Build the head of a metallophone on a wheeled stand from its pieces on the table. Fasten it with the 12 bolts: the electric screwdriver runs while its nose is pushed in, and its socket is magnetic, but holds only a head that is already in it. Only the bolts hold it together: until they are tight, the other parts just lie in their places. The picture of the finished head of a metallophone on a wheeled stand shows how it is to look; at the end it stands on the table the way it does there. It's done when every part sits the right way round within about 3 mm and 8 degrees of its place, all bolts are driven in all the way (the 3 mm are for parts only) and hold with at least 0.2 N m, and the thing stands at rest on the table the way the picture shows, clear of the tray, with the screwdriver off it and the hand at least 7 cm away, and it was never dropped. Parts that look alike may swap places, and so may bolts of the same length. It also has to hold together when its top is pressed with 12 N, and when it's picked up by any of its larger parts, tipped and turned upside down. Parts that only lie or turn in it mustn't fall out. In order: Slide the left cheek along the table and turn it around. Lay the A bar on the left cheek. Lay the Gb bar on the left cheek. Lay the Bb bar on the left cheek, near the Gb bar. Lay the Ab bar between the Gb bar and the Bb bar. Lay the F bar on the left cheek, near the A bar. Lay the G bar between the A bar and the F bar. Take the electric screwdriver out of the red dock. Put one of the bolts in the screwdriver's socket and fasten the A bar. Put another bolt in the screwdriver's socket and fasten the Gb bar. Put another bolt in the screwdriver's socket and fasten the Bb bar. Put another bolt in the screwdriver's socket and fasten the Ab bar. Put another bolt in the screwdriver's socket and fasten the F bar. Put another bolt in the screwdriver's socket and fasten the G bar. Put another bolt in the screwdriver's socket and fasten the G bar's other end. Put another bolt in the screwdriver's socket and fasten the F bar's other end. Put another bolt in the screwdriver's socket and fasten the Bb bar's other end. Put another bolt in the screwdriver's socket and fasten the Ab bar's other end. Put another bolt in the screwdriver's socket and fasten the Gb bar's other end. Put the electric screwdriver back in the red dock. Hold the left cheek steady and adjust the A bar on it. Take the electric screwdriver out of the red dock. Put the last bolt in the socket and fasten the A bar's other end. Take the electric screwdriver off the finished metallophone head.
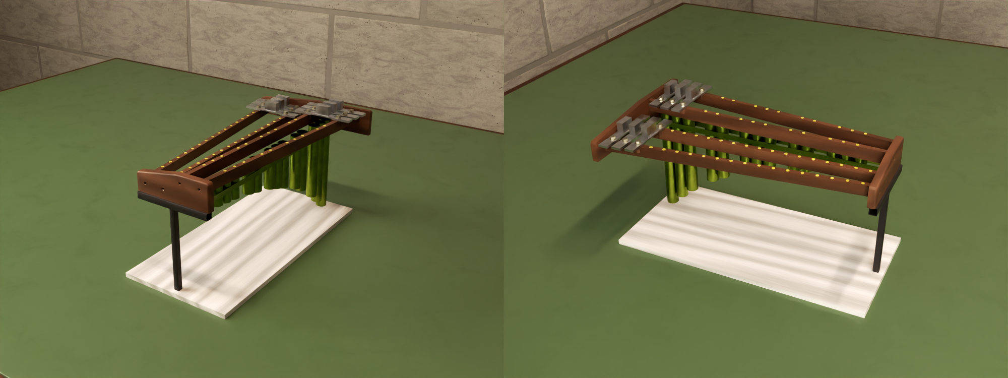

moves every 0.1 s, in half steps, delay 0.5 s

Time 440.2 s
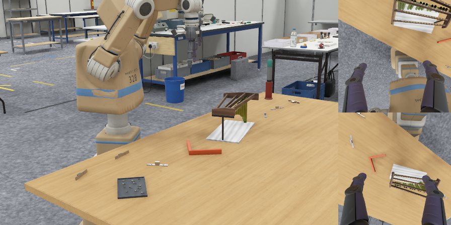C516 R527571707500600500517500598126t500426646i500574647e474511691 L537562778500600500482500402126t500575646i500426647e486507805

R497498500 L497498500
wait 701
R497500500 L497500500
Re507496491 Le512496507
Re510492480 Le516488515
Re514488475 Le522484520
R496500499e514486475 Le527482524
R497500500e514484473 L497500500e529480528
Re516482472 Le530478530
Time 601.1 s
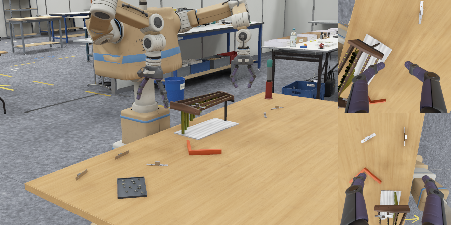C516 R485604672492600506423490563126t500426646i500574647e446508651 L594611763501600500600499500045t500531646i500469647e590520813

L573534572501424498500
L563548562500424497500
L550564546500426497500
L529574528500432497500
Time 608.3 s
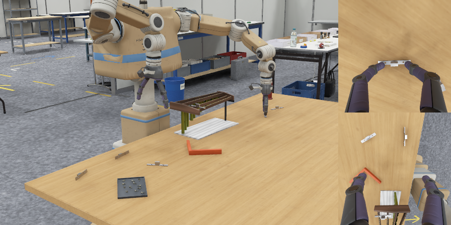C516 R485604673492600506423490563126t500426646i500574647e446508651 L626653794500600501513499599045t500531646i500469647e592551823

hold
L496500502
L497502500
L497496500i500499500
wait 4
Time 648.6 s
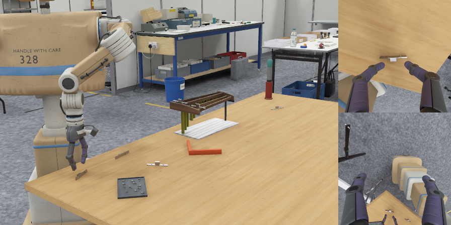C516 R313604602499600510489490599126t500426646i500574647e273509619 L419646612500600499469499405045t500531646i500469647e461542614

L510498497
L510496497
L511496499
L511498499e513508503
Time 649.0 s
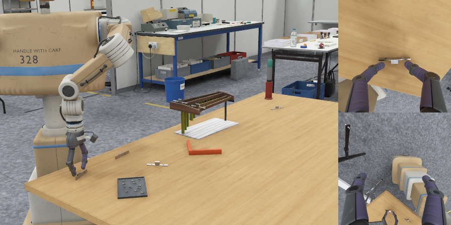C516 R313604602499600510489490599126t500426646i500574647e273509619 L418652613500600500467500406045t500531646i500469647e460546615

L511498499
L510500500e512512504
L507502501
L507504501
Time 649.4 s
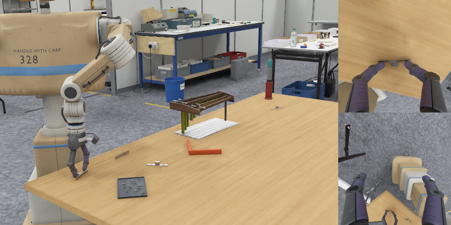C516 R313604602499600510489490599126t500426646i500574647e273509619 L420652613500600499467499406045t500531646i500469647e462546615

L508504499
L507496501
L503480502
L499466502
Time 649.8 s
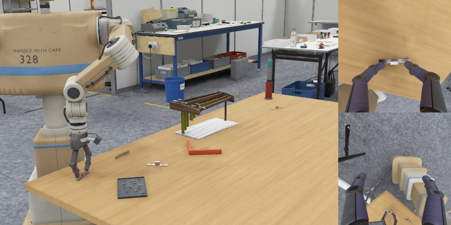C516 R313604602499600510489490599126t500426646i500574647e273509619 L422652612500600499467499406045t500531646i500469647e464548615

L497464500
L498472503
hold
hold
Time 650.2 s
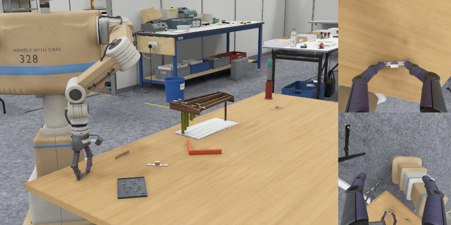C516 R313604602499600510489490599126t500426646i500574647e273509619 L423652612500600499467499406045t500531646i500469647e465547615

hold
hold
hold
hold
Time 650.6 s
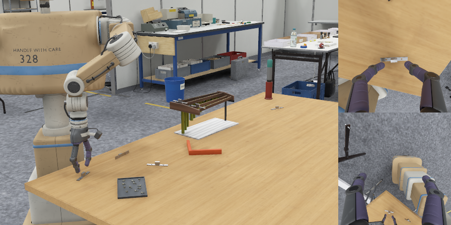C516 R313604602499600510489490599126t500426646i500574647e273509619 L422646612499600499467499406045t500531646i500469647e466543615

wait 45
L502500501
L503516502
L503532502500498500500
L502532504
L500524503
hold
L502502504
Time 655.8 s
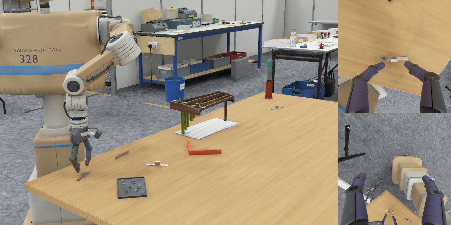C516 R313604602499600510489490599126t500426646i500574647e273509619 L422648612500600499467499406045t500531646i500469647e466544615

hold
hold
L502500501
Li500499501
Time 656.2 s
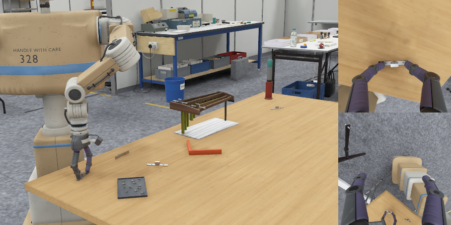C516 R313604602499600510489490599126t500426646i500574647e273509619 L422653612500600499467499405045t500531646i500469646e465549616

L502498501t500501500
L503496502i500499501
L502494504
Li500499500
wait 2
Lt500495500i500506500
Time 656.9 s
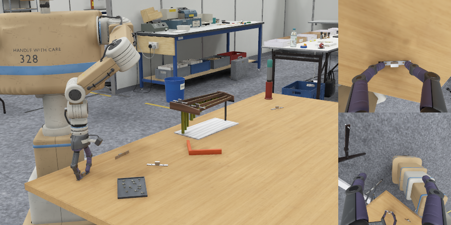C516 R313604602499600510489490599126t500426646i500574647e273509619 L423653612500600499467499405045t500532646i500469647e465549616

L502498501
Lt500495500
Lt500494500i500506500
Lt500494500i500506500
Lt500494500i500506500
Lt500494500i500506500
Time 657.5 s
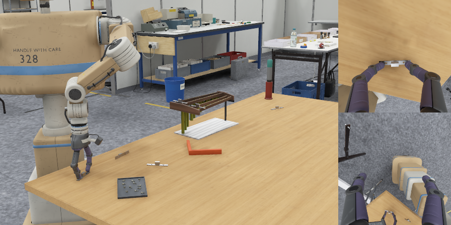C516 R313604602499600510489490599126t500426646i500574647e273509619 L423653612500600499468499405040t500528646i500472647e465548616

Lt500494500i500506500
Lt500494500i500506500
Lt500494500i500506500
Lt500499500i500503500
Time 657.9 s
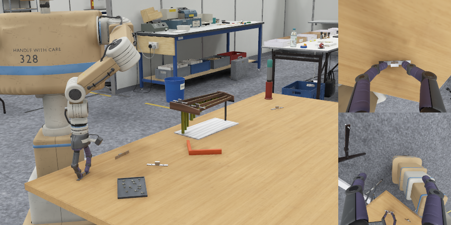C516 R313604602499600510489490599126t500426646i500574647e273509619 L423653612500600499468499405028t500523646i500478647e465548616

Lt500496498i500506497
Lt500493497i500512495
Lt500489495i500516493
Li500515494
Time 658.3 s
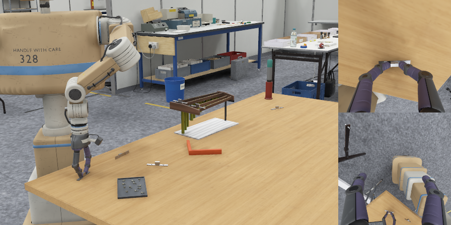C516 R313604602499600510489490599126t500426646i500574647e273509619 L423653612500600499468499405015t500516647i500484647e465548616

hold
hold
Li500515494
hold
hold
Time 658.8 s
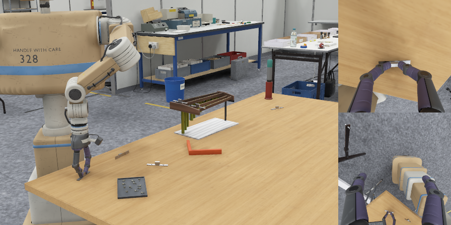C516 R313604602499600510489490599126t500426646i500574647e273509619 L423653612500600499468499405013t500515646i500485647e465548616

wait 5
L502486501
L503466502
L503456502
L502456504
L502468504
L502484504
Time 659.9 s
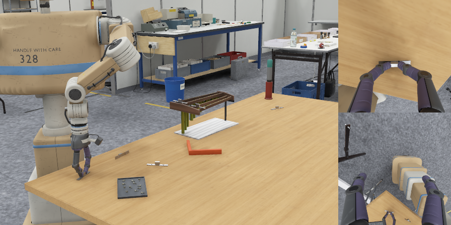C516 R313604602499600510489490599126t500426646i500574647e273509619 L423651612500600499468499405012t500514646i500485647e465548616

hold
hold
hold
hold
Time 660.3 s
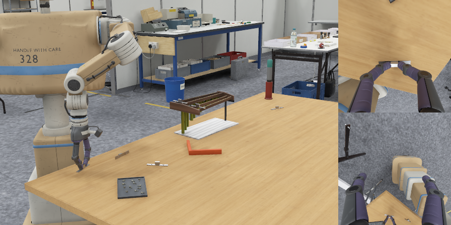C516 R313604602499600510489490599126t500426646i500574647e273509619 L423644612500600499468499405012t500514646i500485647e467542615

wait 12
B500500504
B499501513
B499502524
B498503536
B498504547
B497505556
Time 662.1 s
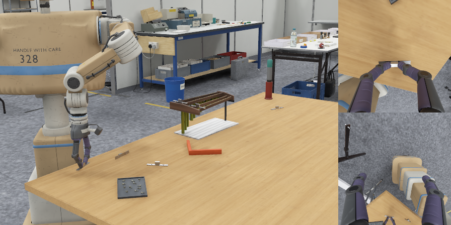C516 R313604602499600510489490599126t500426646i500574647e273509619 L423644612500600499468499405012t500514646i500485647e467542615

B497506565
B497507571
B496507576
B495507580
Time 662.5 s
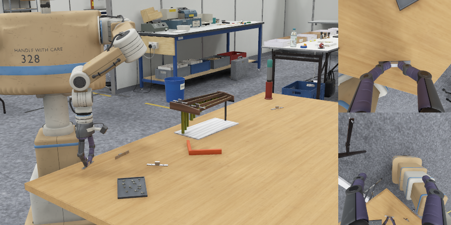C516 R323604596498600510479490597126t500426646i500574647e281509609 L431644617500600499477499403012t500514646i500485647e475542625

B496507581
B496507579
B496507577
B496507574
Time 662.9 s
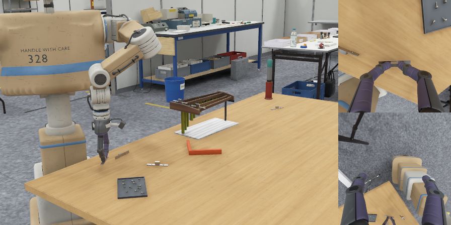C516 R342604588496600509462490592126t500426646i500574647e301509591 L445644628500600499495499400012t500514646i500485647e488542646

B497506569
B497505558
B497504551
B498504541
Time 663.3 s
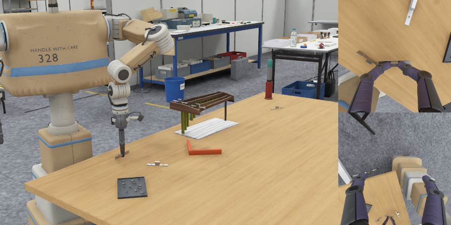C516 R368604583494600508442490581126t500426646i500574647e328509577 L459644646500600499518499402012t500514646i500485647e496542673

B499503528
B499501516
hold
R496498502
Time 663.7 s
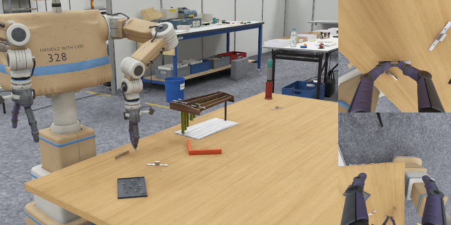C516 R392604584493599507426490567126t500426646i500574647e350509570 L468644664500600499538499407012t500514646i500485647e499542695

hold
hold
hold
hold
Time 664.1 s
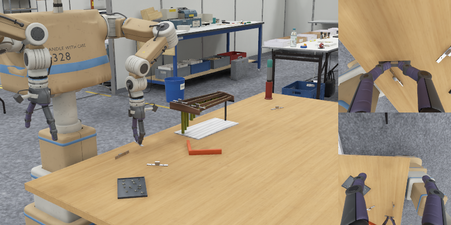C516 R398604585492600506423490563126t500426646i500574647e357509569 L469644669500600499543499410012t500514646i500485647e499542702

hold
hold
hold
hold
Lt500491497
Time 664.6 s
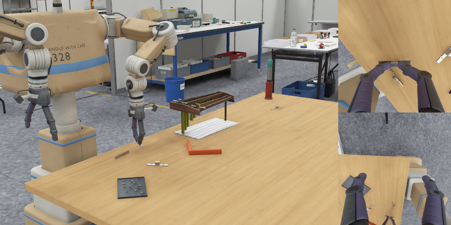C516 R398604585492600506423490563126t500426646i500574647e357509569 L469644669500600499543499410012t500514646i500485647e499542702

Li500516494
hold
Lt500490496i500515494
hold
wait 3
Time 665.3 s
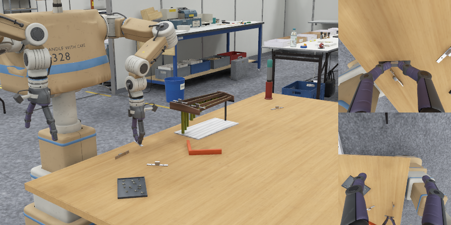C516 R398604585492600506423490563126t500426646i500574647e357509569 L469644669500600499543499410012t500515646i500486647e499542702

L500474503
L500442503500498500500
L500414503500494500500
L502398501500492500500
L502388504500490500500
L501388508502490501500
L513400525502490501500
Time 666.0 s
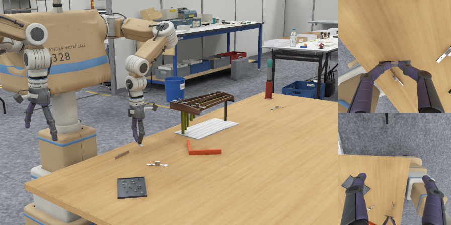C516 R398604585492600506423490563126t500426646i500574647e357509569 L469640669501600499543499410012t500515646i500486647e500538703

L533416546503490500500e515430562
L550444566502490501500e519438580
L560472579502490501500
L565490586502490501500
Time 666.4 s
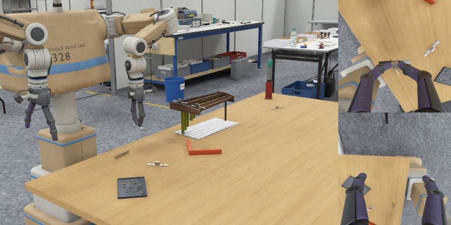C516 R398604585492600506423490563126t500426646i500574647e357509569 L470619669501600498548498413012t500515646i500486647e501523707

L569498587502490501500
L569496587501490498500e515506608
L569496591501490498500
L567496590501490498500
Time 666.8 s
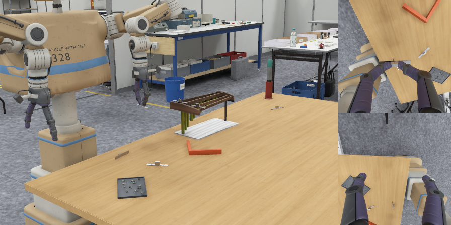C516 R398604585492600506423490563126t500426646i500574647e357509569 L479604681501600498555498417012t500515646i500486647e506511723

L569500591503490500500
L568498588501490498500e485520595
L568496588501488498500
L565496583501490498500
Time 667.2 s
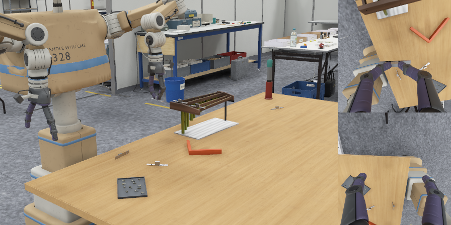C516 R398604585492600506423490563126t500426646i500574647e357509569 L492604697501600499561499420012t500515646i500486647e509513747

L561502578501490498500
L547516560501492498500
L529532535501494498500
L513530515
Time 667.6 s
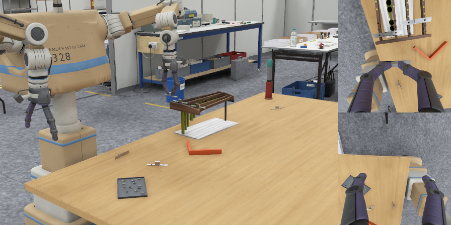C516 R398604585492600506423490563126t500426646i500574647e357509569 L507604716500600499566499425012t500515646i500486647e506518770

hold
hold
L498496499501500498500
hold
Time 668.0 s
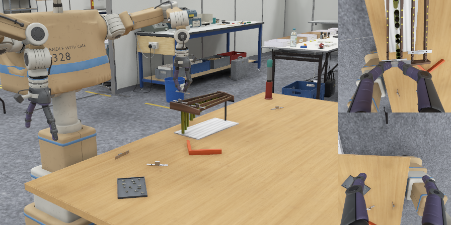C516 R398604585492600506423490563126t500426646i500574647e357509569 L518607730500600499571499430012t500515646i500486646e503524780

hold
hold
hold
hold
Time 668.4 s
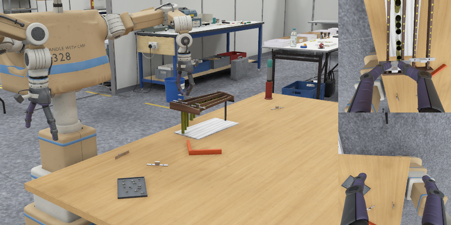C516 R398604585492600506423490563126t500426646i500574647e357509569 L519610731501600499572499430012t500515646i500486646e503525780

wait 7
L497498500
L496508499
L494522498
L495526496500498500500
L496522499
L497510500e502496494
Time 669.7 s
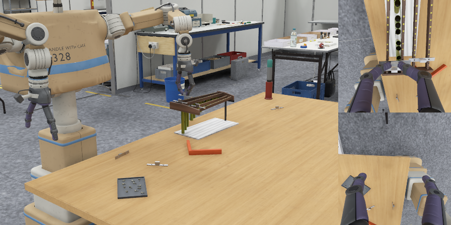C516 R398604585492600506423490563126t500426646i500574647e357509569 L520610731501600500572499430012t500515646i500486646e503525779

L497502500
Lt500492497
hold
hold
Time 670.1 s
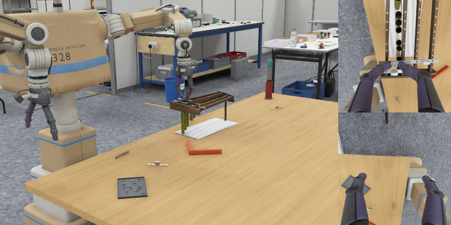C516 R398604585492600506423490563126t500426646i500574647e357509569 L519615731500600500572500431012t500515646i500486646e504526778

hold
hold
hold
hold
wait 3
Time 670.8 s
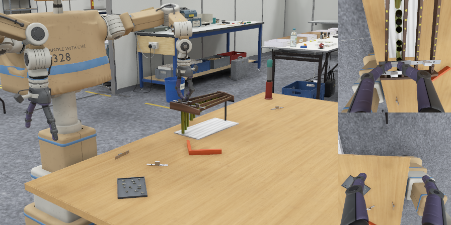C516 R398604585492600506423490563126t500426646i500574647e357509569 L519616731501600500572500431007t500512645i500489645e504526778

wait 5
Li500511496
hold
hold
Lt500492497
hold
hold
Li500512495
hold
L500498500
hold
hold
hold
hold
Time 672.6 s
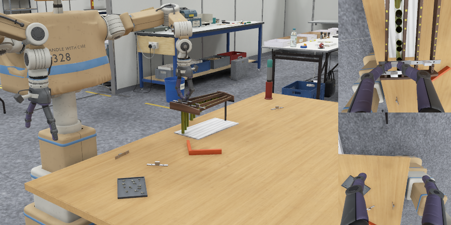C516 R398604585492600506423490563126t500426646i500574647e357509569 L519616731501600500572500431007t500512645i500488646e504526778

Lt500492496
hold
Lt500492497
hold
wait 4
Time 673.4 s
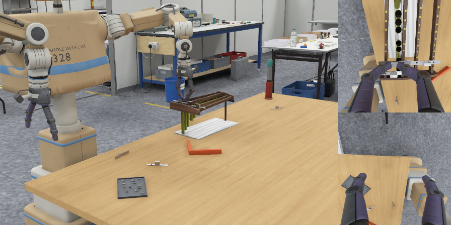C516 R398604585492600506423490563126t500426646i500574647e357509569 L519616730501600500572500431006t500512645i500489646e504526778

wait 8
Lt500493497i500510496
Lt500497499i500504499
Lt500501500i500499500
Lt500503500i500497500
Lt500505500i500495500
Lt500506500i500494500
hold
hold
hold
hold
L497496500t500502501i500497501
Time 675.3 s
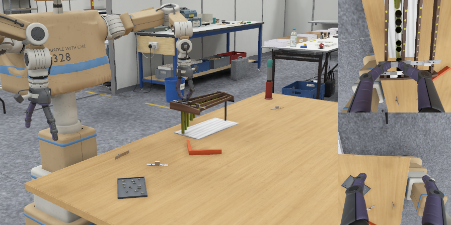C516 R398604585492600506423490563126t500426646i500574647e357509569 L519616730501600500572500431016t500517645i500484646e504526778

L497480500
L497462500
L498454499t500501500i500499500
L498456499
L497468500
L497486500
